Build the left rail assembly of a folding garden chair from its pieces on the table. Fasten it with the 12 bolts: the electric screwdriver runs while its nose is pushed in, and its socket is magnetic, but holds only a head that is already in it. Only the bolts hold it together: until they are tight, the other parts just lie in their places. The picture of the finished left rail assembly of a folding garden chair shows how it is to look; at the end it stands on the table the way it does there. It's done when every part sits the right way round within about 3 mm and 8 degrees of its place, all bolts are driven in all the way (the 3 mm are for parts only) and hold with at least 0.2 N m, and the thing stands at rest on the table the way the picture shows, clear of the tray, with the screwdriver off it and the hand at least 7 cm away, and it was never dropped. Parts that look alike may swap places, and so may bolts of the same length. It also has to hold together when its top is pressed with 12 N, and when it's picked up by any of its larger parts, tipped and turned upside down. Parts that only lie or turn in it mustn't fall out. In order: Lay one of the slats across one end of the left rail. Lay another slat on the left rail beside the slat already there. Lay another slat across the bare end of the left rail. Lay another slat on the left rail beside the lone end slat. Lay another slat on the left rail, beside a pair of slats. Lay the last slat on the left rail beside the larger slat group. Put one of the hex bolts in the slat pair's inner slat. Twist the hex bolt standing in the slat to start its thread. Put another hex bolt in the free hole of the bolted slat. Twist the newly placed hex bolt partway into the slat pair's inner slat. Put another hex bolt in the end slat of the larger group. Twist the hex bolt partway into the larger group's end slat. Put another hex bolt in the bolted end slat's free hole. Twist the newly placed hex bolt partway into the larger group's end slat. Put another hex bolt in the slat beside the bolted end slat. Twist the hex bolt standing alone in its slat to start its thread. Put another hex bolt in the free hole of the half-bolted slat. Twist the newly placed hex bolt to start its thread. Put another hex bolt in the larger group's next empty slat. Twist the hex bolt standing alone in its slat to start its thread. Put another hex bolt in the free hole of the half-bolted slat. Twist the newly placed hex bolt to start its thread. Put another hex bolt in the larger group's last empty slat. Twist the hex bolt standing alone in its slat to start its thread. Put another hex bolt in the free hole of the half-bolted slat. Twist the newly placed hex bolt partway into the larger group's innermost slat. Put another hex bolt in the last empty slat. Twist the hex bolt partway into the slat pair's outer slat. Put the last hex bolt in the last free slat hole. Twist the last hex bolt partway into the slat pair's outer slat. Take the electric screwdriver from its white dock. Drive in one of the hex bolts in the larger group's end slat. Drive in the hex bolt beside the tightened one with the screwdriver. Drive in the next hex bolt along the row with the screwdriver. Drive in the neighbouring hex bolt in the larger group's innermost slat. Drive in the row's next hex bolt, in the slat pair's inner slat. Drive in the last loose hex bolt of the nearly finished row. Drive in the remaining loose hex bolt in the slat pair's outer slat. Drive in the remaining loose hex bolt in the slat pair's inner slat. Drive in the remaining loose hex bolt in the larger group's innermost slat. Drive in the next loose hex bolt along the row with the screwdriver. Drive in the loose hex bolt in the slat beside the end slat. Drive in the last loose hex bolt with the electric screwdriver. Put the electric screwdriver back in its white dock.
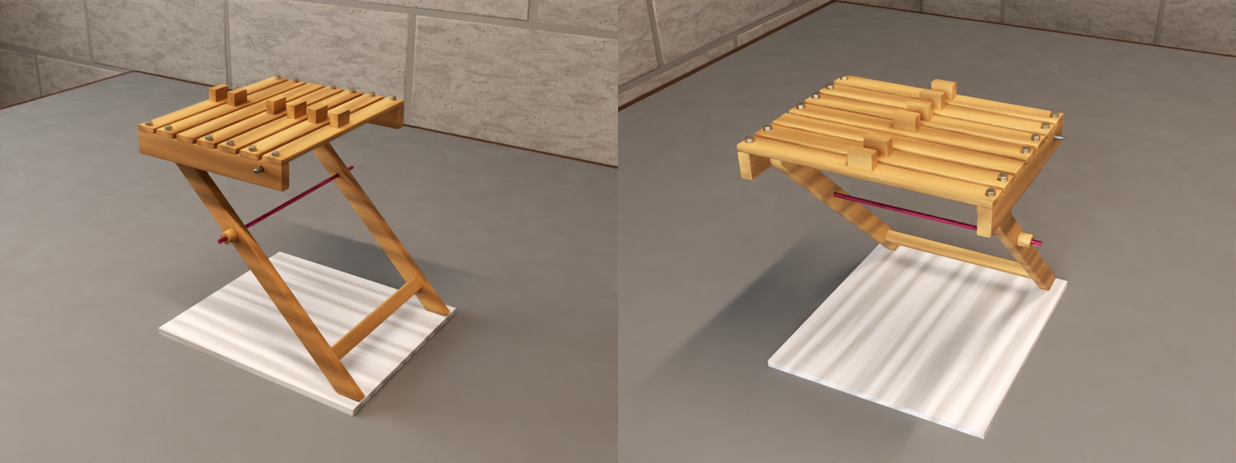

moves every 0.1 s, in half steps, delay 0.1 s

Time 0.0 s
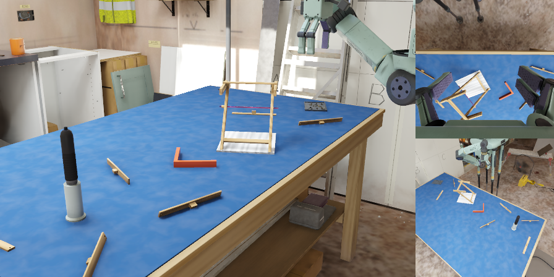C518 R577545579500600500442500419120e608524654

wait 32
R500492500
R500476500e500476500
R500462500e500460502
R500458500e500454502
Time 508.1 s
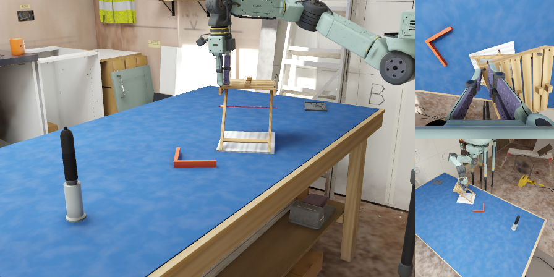C518 R512575634504600499542500591012e592525671

R520478522500494500500e516504522
R532480538500488500500
R546486562500484500496e546506556
R558490578500480500500
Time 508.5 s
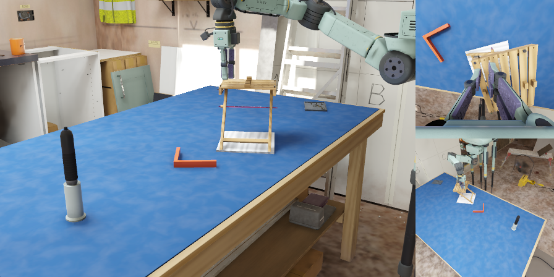C518 R517570640503600499537500593015e595525675

R562496584500478500500
R564500584500476500500
R566500584500476500500
R568500584500476498500
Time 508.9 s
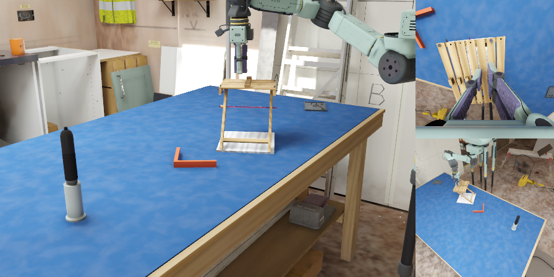C518 R530570657502600499521500598011e609525688

R568502584500476498500
R568506580500478498500
R568512580500478500500
R564520578500478500500e576516532
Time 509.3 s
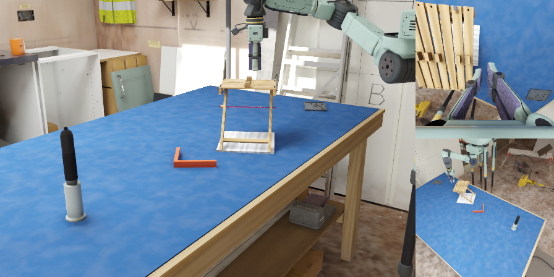C518 R545570674502600500504500600011e626527698

R564530580500478498500
R564536578500478498500
R566538580500478500500
R566536580500480500500
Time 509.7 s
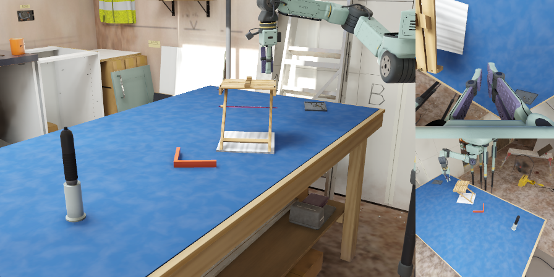C518 R560578693502600500486500599011e647534706

R564538580500480500500
R562538580500478500500
R562540576500478498500
R562540574500480498500
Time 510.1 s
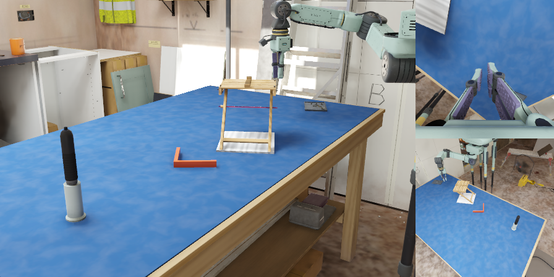C518 R573585708501600500472501596011e659540708

R562540572502480500500
R562542570502480500500
R562544570500478500500
R562546574500478500500
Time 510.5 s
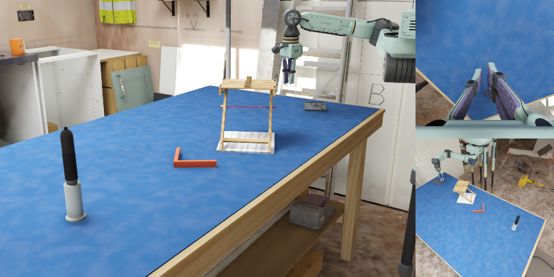C518 R587595724501600500456501590011e674548708

R562546576500478500500
R562542576500480500500
R560544574502480500500
R560548574502480500500
